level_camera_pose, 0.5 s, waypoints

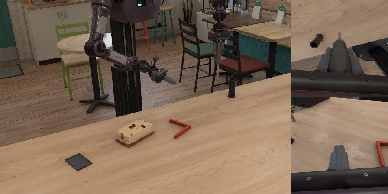R 121 733 1817, 81 34 -47, -50 0 -87, 0. L 379 586 1874, 0 100 -1, -100 0 -7, 31. Base. Camera 1662, -2 41 91, 100 5 0
R530683704581534453450500413000 L595646718500600499400500493031 B500500500

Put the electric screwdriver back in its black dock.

L601646723500600499400500493000
